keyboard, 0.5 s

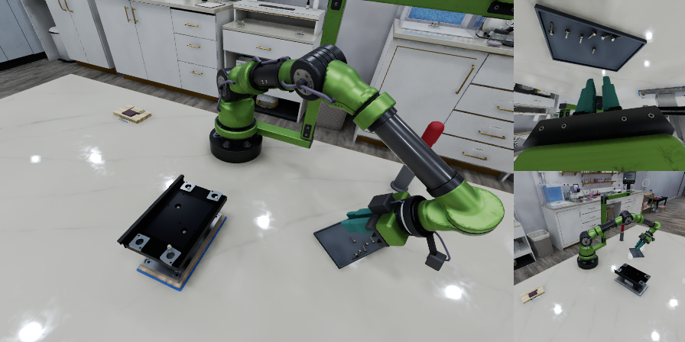R 233 432 331, -41 78 48, -63 15 -77, 16. Camera 500, 4 67 74, 100 -6 0

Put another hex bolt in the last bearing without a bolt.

> d31 f5 s3 k5 e19 j3
